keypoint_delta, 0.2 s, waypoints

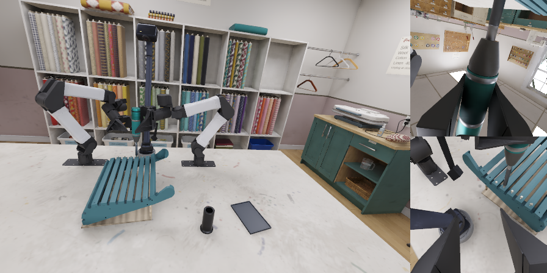R -351 360 907, 68 62 -39, -42 -10 -90, 62. L -287 319 785, -63 8 -77, 78 1 -63, 37. Camera 556, 4 37 93, 99 -11 0

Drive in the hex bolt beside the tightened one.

R500500500500499500500500500 L499501500493500506509500493
